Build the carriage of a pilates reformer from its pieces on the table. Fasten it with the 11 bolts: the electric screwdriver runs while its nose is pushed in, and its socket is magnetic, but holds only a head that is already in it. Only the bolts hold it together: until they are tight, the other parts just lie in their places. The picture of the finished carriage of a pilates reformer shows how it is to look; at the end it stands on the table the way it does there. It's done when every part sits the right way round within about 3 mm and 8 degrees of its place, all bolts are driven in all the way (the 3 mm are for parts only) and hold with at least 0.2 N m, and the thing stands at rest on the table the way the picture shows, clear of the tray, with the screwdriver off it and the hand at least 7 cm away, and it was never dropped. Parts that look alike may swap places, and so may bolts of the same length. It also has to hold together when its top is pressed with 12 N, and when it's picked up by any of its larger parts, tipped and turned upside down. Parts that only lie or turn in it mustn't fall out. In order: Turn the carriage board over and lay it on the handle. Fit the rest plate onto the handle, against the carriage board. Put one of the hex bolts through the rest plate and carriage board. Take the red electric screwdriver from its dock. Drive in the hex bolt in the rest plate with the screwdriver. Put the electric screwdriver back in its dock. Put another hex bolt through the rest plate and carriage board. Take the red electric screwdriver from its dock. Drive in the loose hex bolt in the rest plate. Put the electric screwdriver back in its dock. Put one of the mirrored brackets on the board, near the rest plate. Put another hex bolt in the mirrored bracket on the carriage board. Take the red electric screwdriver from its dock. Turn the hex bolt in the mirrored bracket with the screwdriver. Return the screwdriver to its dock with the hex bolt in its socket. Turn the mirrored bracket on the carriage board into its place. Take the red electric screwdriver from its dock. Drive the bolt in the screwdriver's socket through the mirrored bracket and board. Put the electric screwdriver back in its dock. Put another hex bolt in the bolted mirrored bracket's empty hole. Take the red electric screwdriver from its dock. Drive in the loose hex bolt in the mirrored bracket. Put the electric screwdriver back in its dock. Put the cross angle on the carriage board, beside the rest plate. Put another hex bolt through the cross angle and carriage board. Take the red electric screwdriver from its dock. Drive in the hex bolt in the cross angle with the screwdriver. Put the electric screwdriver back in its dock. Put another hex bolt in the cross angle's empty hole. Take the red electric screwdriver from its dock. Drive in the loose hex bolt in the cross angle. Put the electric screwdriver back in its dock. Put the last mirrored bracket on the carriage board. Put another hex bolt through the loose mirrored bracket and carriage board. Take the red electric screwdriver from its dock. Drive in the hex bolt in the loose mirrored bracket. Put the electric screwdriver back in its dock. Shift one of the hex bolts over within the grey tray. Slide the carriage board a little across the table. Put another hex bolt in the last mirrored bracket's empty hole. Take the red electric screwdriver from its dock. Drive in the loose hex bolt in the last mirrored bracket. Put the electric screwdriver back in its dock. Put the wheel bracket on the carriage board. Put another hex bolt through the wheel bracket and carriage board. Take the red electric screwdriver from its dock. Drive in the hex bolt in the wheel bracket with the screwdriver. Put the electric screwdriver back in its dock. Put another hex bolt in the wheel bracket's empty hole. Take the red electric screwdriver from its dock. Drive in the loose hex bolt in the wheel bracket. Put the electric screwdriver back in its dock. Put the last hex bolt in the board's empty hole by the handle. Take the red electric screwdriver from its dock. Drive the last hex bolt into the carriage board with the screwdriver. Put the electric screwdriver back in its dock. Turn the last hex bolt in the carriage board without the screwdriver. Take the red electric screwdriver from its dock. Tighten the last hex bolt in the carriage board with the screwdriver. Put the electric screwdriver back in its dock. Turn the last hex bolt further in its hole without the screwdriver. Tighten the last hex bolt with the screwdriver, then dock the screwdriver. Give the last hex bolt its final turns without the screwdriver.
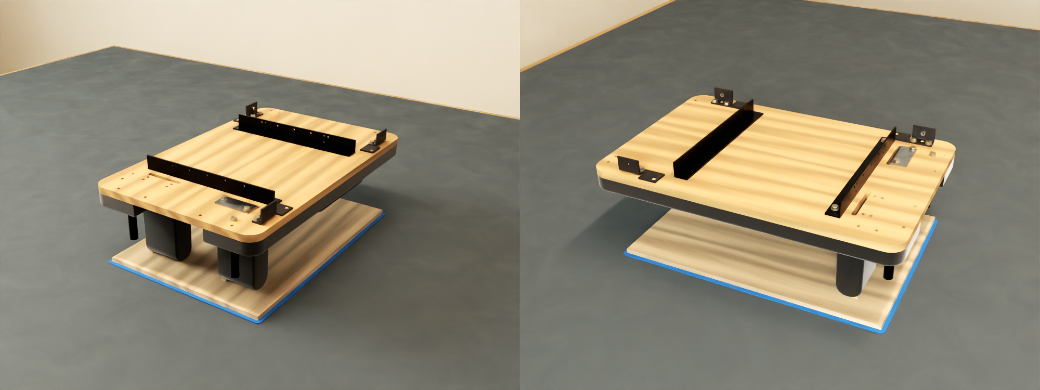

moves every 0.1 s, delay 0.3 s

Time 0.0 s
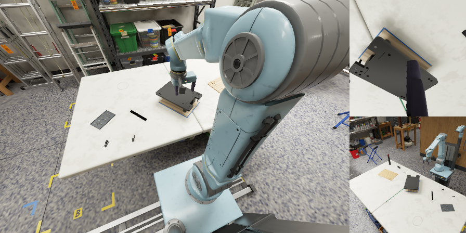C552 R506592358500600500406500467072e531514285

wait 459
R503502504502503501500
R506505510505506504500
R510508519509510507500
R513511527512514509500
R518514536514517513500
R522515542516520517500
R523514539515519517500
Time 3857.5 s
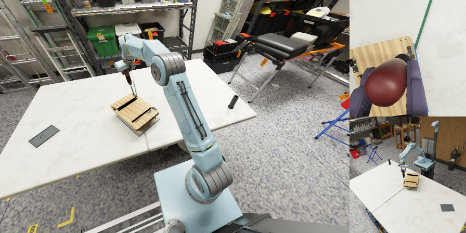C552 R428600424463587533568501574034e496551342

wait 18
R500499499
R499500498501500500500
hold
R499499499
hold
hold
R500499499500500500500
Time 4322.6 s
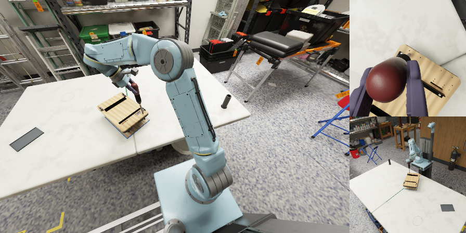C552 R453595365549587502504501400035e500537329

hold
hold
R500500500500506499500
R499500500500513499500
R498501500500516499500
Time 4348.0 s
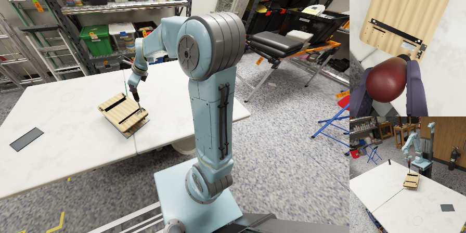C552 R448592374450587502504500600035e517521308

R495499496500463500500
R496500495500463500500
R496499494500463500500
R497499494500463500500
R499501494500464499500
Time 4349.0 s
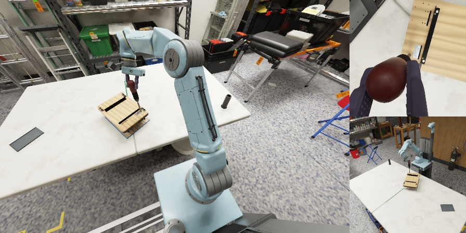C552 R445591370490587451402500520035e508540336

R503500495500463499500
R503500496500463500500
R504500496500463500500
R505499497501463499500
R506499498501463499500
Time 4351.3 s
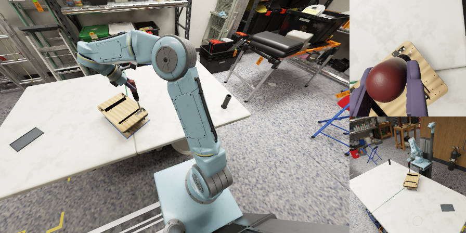C552 R452591367547586517535500406034e502535326

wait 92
R502501499
R504504497e506499503
R505505498
R503504500501500499500
R501503500
R500502500
R501501501
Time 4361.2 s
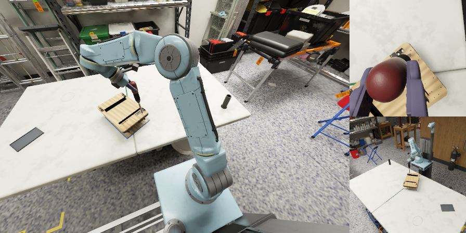C552 R454593366547586517535500406035e504535327

hold
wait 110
R499499499
R499499498
hold
hold
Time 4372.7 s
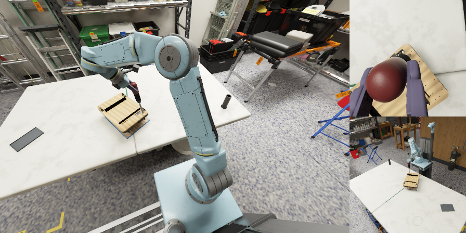C552 R454594366548586518535500406035e504535327

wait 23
R500499499
hold
hold
R500500500
hold
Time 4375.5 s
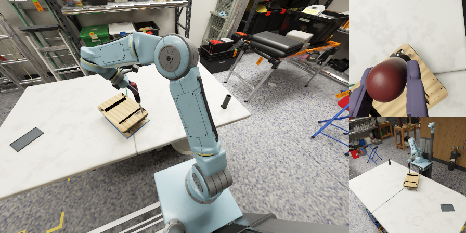C552 R454594366548586518535500406035e503535327

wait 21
R499499502
R498500503500499499500
hold
R499499500500500500500
hold
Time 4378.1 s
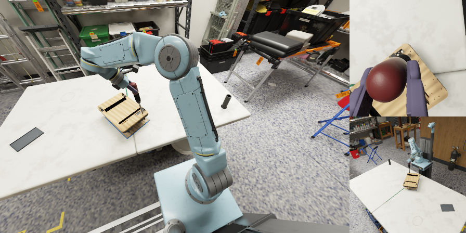C552 R453594366548586518535500406035e503535327

hold
hold
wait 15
R502499498501500501500
R503499497501500502500
R503499498
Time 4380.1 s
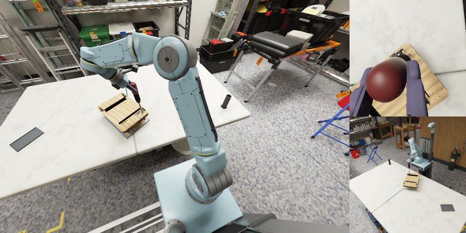C552 R453594367548586518536499407035e503535328

hold
hold
hold
hold
hold
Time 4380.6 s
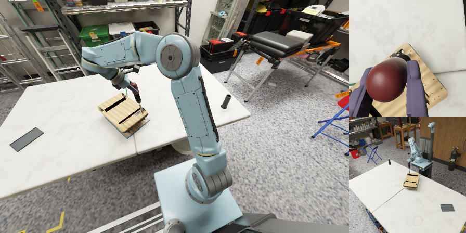C552 R454594366547586519536501407035e504534327

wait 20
R500500500
R500502500
R500503500e500505500
R500502499
hold
R500500500
hold
hold
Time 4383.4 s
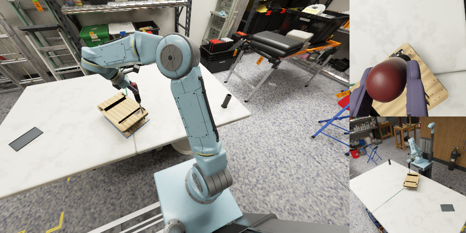C552 R454594366547586519536501407035e505534327

hold
hold
hold
hold
hold
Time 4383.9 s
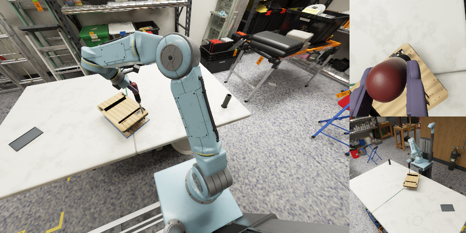C552 R454594366547586519536501407035e505534327

hold
hold
hold
hold
hold
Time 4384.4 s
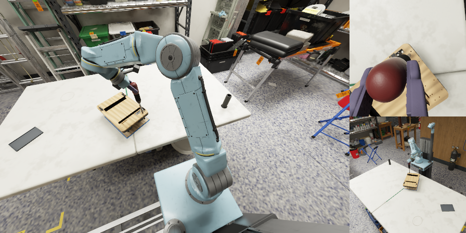C552 R454594366547586519536501407035e505534327

hold
hold
hold
hold
hold
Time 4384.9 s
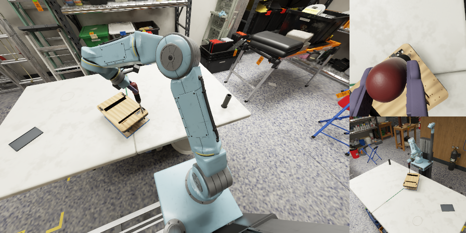C552 R454594366547586519536501407035e505534327

R499500500500502500500
R499500499500508500500
R498500499500512500500
R498500499500514500500
R498501499500514500500
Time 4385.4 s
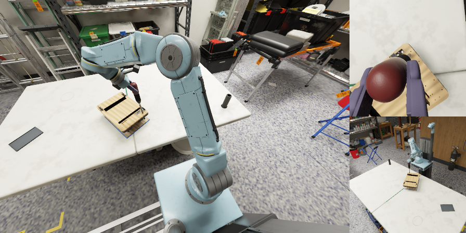C552 R454594366547586518535501406035e504535327

R498501499500513500500
R498501500500513500500
R497500500500514500500
R498500500500514500500
R498500500500513500500
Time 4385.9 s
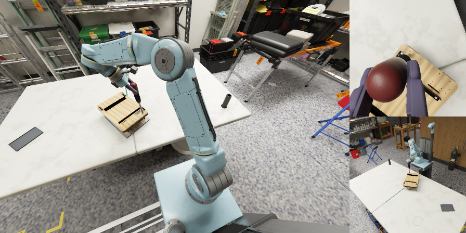C552 R453594365550586506510501401035e500537329

R499500500500511500500
R499500500
hold
R500500500501500500500
hold
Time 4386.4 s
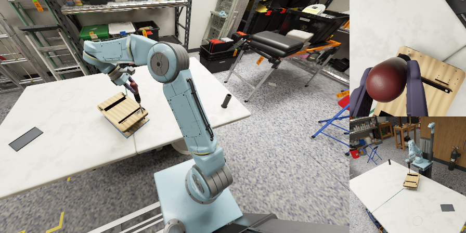C552 R452594365550586493486500401035e498540331

hold
hold
R500500500
hold
hold
